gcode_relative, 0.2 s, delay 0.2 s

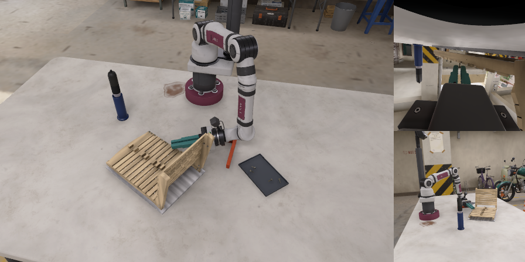R 373 -30 54, 28 -94 -17, 96 29 -2, 6. Camera 993 191 765, -69 -16 -70, -22 98 -1

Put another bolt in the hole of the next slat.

G91 G1 X0.4 Y0.0 Z-0.2 A0.0 B0.0 C0.0 S3.7
